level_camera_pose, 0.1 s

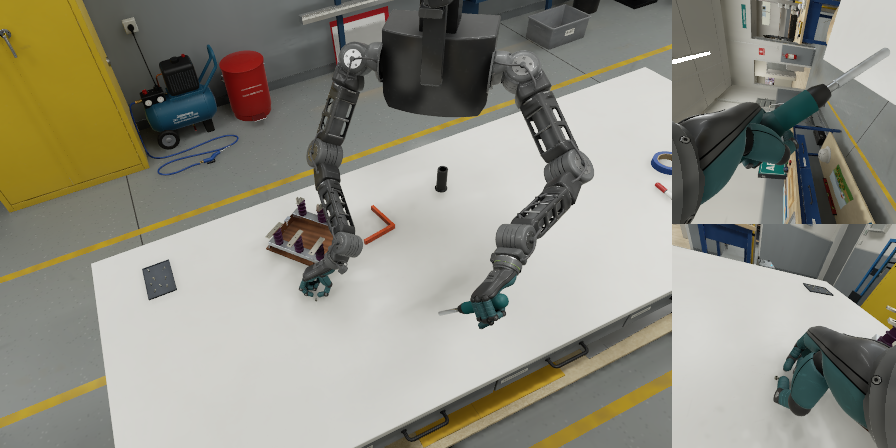R -174 1330 974, -4 96 -28, -99 -1 14, 3, tips 18 34 106, 18 60 108, 6 43 74, -10 40 66. L 274 1016 626, 12 62 -77, 88 29 37, 0, tips 36 -62 103, 19 -35 71, 6 -34 71, -9 -31 66. Base. Camera 1340, -6 71 70, 100 8 0
R456833494496596472401499514003t500500500i500500500m500500500r500500500 L568754407512562423588529537000t500500500i500500500m500500500r500500500 B500500500

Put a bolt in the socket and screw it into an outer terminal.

R457835493494594467401500516003i501500500m500500499 L568754407512563423588529537000t499497499i501490487m499489486r499490486
